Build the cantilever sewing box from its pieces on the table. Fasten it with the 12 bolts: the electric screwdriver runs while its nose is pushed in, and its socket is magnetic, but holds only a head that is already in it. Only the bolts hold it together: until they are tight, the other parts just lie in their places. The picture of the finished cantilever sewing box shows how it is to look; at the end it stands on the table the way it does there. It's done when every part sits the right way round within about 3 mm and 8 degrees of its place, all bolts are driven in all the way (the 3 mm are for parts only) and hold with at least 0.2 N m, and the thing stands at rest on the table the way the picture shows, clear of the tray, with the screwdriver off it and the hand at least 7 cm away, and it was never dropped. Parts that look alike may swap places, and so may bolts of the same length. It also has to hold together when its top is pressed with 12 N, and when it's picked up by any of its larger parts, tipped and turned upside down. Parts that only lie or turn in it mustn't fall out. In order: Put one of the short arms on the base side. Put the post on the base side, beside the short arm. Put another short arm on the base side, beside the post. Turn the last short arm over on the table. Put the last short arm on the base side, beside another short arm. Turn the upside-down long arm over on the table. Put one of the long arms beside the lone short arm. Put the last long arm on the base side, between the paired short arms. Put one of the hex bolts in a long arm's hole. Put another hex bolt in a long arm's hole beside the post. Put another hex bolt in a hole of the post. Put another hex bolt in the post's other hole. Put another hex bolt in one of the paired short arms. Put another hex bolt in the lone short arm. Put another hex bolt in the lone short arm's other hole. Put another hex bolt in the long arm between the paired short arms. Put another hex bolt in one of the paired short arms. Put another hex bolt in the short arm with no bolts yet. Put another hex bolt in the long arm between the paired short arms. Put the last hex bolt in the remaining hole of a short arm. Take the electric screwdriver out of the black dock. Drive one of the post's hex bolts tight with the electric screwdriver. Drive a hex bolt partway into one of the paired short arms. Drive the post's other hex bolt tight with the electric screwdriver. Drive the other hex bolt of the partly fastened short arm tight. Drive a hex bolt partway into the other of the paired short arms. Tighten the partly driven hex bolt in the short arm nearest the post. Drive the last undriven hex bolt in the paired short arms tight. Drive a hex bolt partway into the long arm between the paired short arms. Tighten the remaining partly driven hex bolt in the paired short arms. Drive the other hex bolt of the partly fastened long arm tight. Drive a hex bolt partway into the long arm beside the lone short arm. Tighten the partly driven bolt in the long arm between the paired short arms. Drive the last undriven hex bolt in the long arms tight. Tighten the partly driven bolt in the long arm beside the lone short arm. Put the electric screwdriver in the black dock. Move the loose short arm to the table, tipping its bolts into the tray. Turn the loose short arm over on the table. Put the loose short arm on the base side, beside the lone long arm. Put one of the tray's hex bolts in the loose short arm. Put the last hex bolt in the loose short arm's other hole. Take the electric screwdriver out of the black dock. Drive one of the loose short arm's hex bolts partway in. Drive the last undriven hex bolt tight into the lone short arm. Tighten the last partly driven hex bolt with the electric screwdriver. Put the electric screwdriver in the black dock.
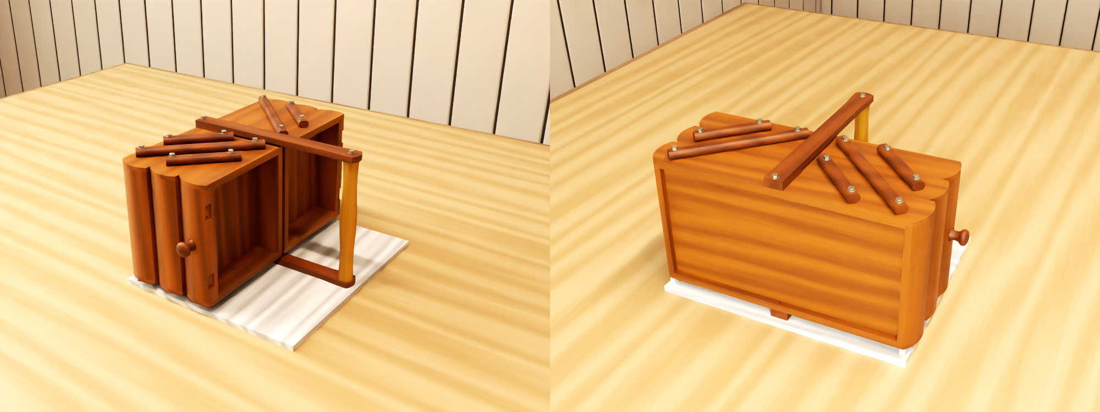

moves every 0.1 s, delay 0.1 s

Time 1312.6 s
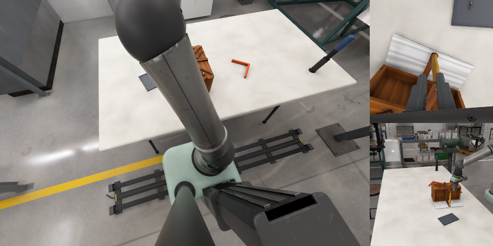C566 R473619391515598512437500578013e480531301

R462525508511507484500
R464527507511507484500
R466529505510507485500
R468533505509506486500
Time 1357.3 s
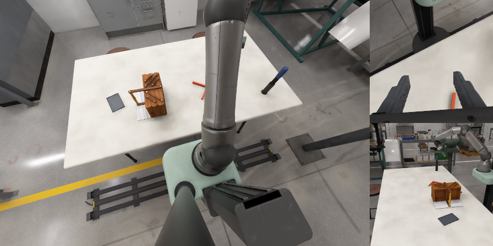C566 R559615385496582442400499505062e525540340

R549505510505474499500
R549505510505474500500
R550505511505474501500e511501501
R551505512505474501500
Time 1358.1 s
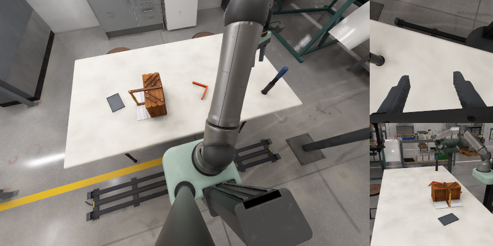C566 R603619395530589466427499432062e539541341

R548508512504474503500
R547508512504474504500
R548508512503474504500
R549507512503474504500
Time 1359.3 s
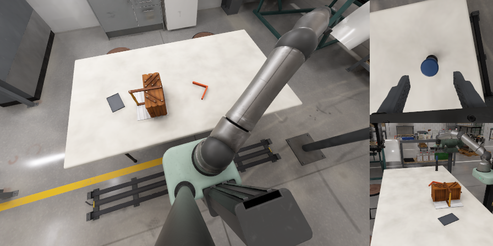C566 R658631409526596506523500403062e582562339

R511510503500494501500
R505508502500497500500
R502504501
hold
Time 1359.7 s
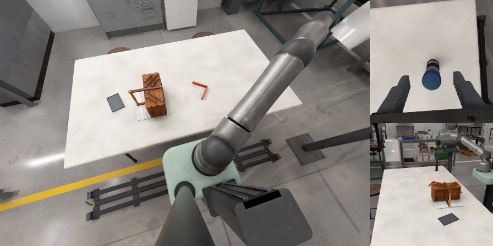C566 R661633410525597507527500404062e585567339

hold
hold
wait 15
R500502500500499500492
R500508501
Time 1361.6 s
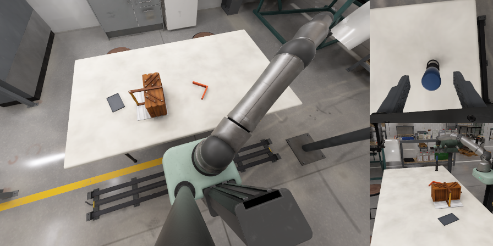C566 R661634410525597507528500404054e585567339

R500514501
R499520502
R499522501
R499524501
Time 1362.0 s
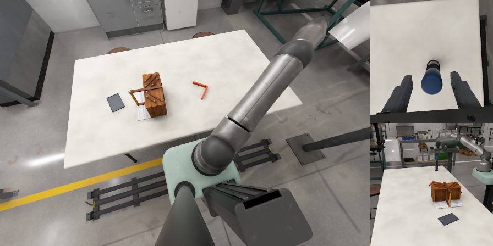C566 R660642410525597507528500404054e586569340

R500524501
R500525500
R500523500
R500520500
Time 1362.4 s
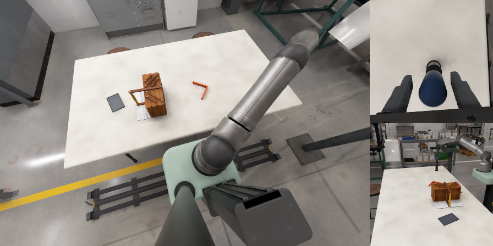C566 R660652411525597507528500404054e587573342

R500516500
R500512500
R500508500
R500504500
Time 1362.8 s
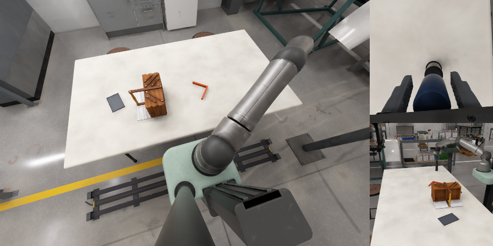C566 R660658411525597507528500404054e587575342

hold
hold
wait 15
R499500499
R498500498
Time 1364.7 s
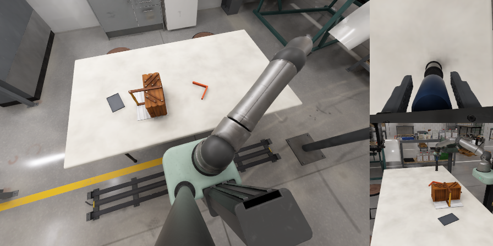C566 R660658411525597508528500404054e587575342

R498499498
hold
hold
hold
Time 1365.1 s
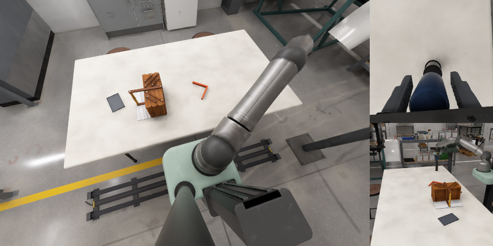C566 R660658410525597508528500404054e587574342

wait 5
R500500500500500501460
R500500500500500501460
R500500499500500500460
R500500500500500500490
R500501500500500500490
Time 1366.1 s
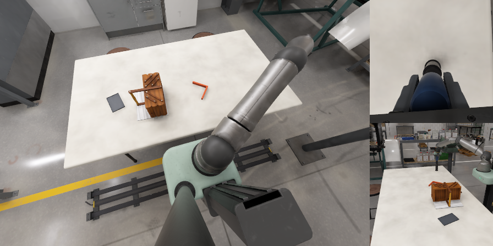C566 R660658410524597507528500404034e587574342

R500501500500500500490
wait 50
R500500500
R500495500
R499488501
R499479501e495492500
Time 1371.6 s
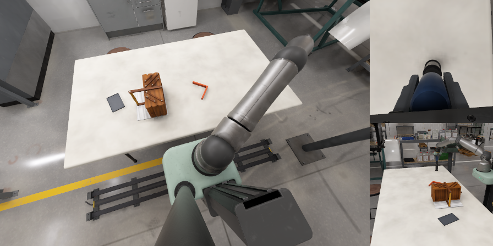C566 R659657410524597507528500404034e587573341

R500475500
R500475500
R500476500
R500476500
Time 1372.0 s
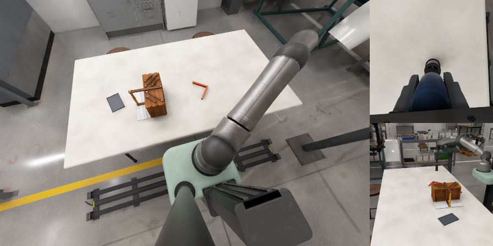C566 R659647410524597507528500404034e585569341

R500477500
R500477500
R500477500
R497478499
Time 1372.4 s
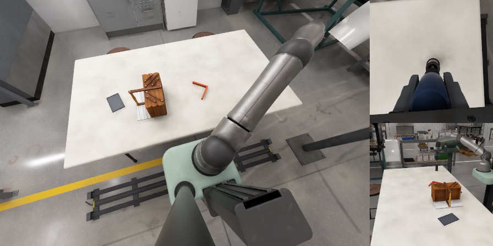C566 R659636410524597507528500404034e584566340

R492479499
R480481499
R468484497
R459486496
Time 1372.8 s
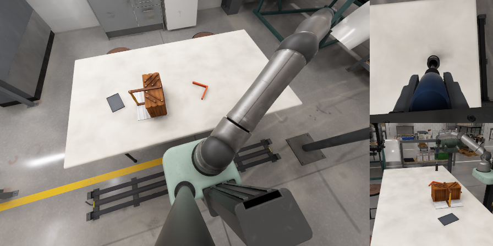C566 R651628409525597507528500404034e578556337

R453488496
R450489497
R448489497
R448490496
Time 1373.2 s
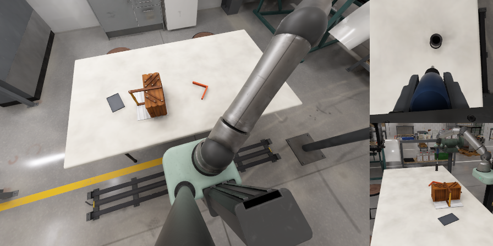C566 R633624408525597508528500404034e565541332

R448491495
R448492495
R448493496
R449493497499500501500
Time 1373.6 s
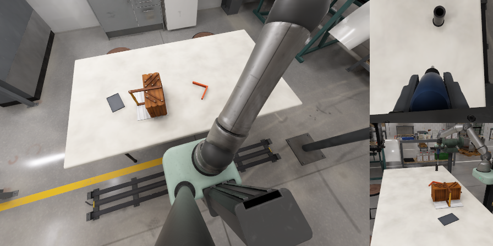C566 R610621406525597508528500404034e552532327

R451492496
R451492496e475488488
R449492496
R448492496
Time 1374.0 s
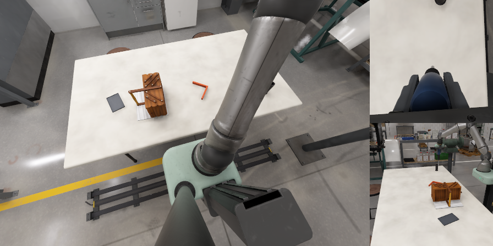C566 R585617404524597507528500404034e541526321

R449493495500500501500
R449494495
R448495496
R448495497
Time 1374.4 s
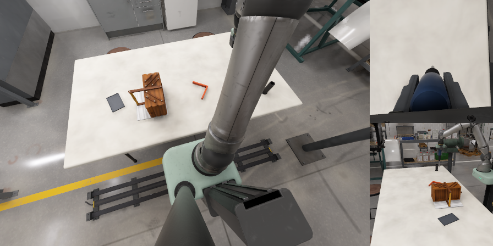C566 R565615402523597507528500404034e533522316

R449495497
R449495497
R448495496
R448496495
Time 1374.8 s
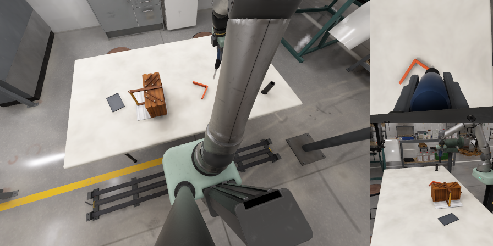C566 R542613400524597507528500404034e527521313

R449496495
R449496495
R448496496500500501500
R448496496
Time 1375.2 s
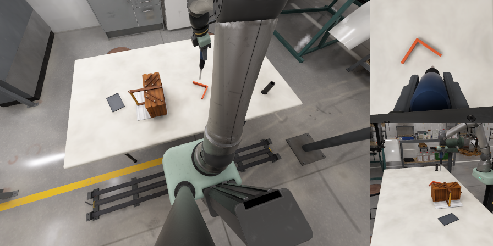C566 R519612398523597507528500404034e521521312

R448495496
R449496496
R449497497
R448498497
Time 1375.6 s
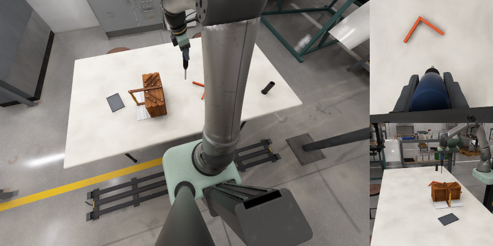C566 R497610396523597507528500404034e514523314

R447499496
R448500496
R449501495499500501500
R451500495
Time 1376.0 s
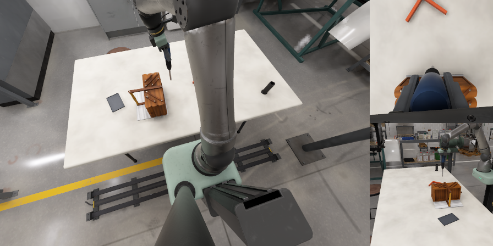C566 R471610394523597506528500404034e505527318

R452500496
R457501496
R463502496
R470503497
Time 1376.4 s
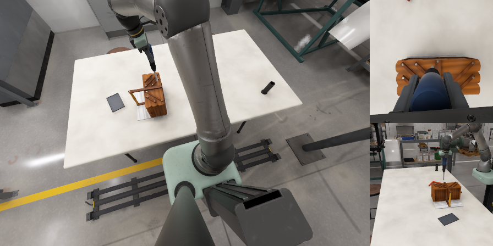C566 R452611392522597506528500404034e496533322

R475506498
R485508499
R494509500
R500507500
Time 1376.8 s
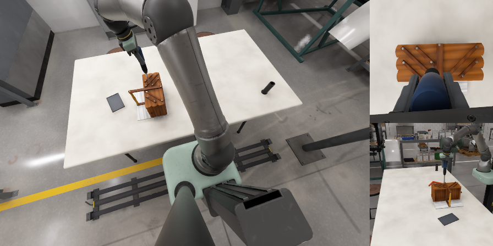C566 R444615392522597506528500404034e492536324

hold
hold
hold
hold
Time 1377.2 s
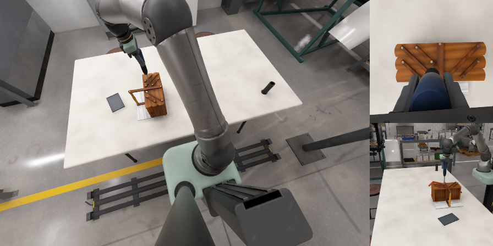C566 R445616391522597506528500404034e492536324

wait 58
R502500501
R504500502
R505501502
R505501502
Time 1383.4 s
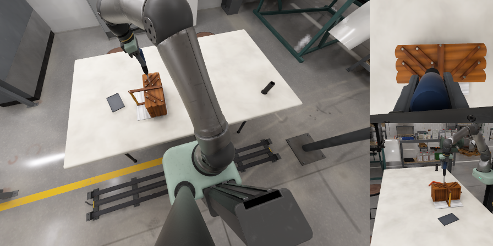C566 R446616392522597506528500404034e492536324

R505501502
R504500502
R503500501
hold
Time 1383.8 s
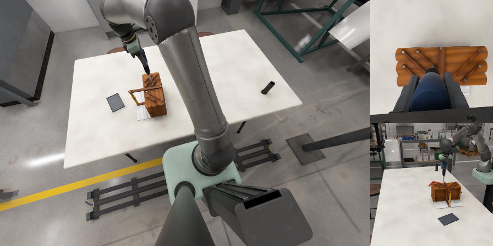C566 R448617393522597506528500404034e493536325

R501499501
hold
R500499500
hold
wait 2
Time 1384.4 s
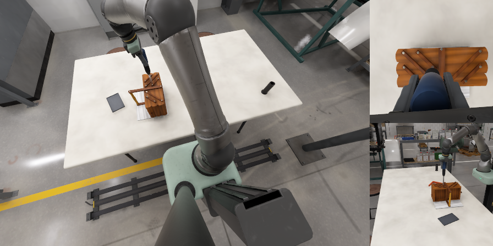C566 R448617393522597506528500404034e493536325

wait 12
R500499499e497498497
R501499499
hold
hold
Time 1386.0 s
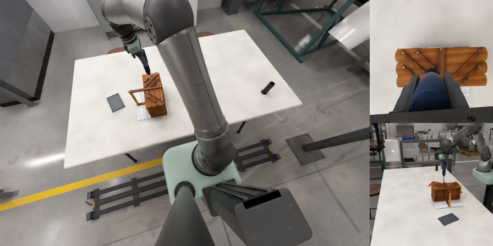C566 R448617393522597506528500404034e492536324

hold
R500499499
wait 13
R500499501
hold
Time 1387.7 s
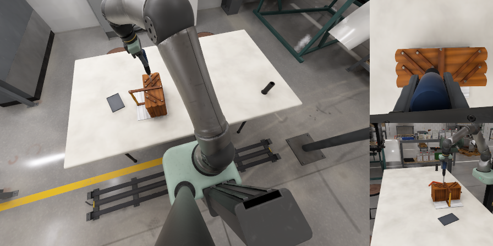C566 R448617393522597506528500404034e493536324

hold
hold
hold
hold
hold
hold
hold
hold
hold
hold
hold
hold
hold
hold
hold
R500499499
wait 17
R500502500
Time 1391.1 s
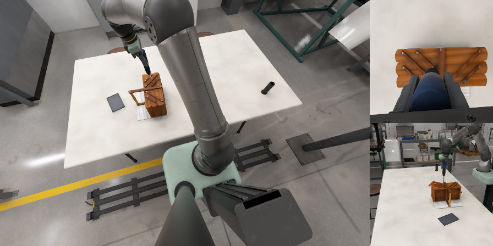C566 R448617393522597506528500404034e493536324

R500506500e500507499
R500507500
hold
hold
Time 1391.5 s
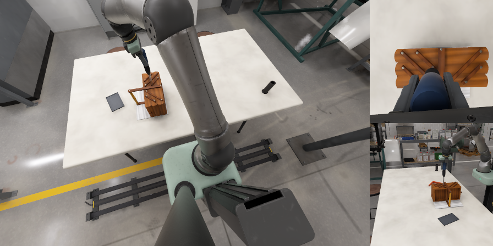C566 R448617393522597506528500404034e492536324

hold
hold
hold
hold
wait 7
